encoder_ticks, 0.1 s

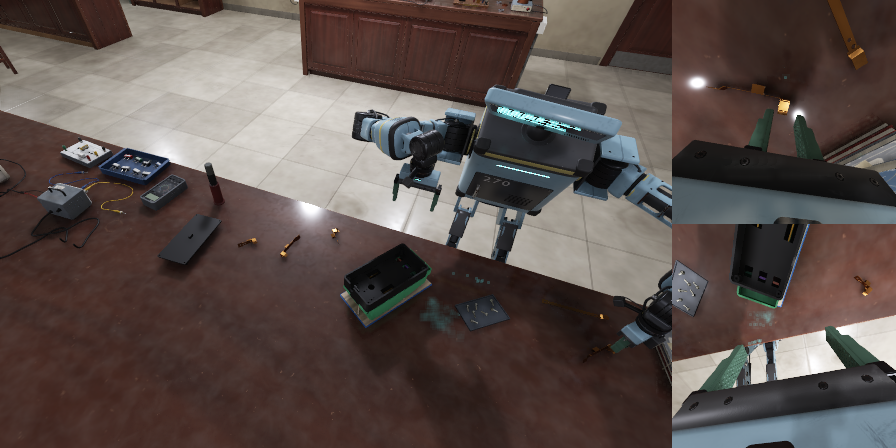R joints 140 61 -84 115 -71 106 -123, 430 -300 282, 0 0 -100, 0 -100 0, 110. L joints 115 61 -95 93 -93 80 -103, 530 391 48, 0 0 -100, -70 71 0, 30. Torso joints 359. Base. Camera 1272 -223 1009, -65 -26 -72, -39 92 1
3640,2746,1089,3358,1238,3256,650,110,3357,2741,967,3109,989,2961,880,30,359,0,0,2048

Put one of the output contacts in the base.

3640,2746,1089,3358,1238,3256,650,110,3339,2732,962,3102,975,2944,895,30,359,0,0,2048
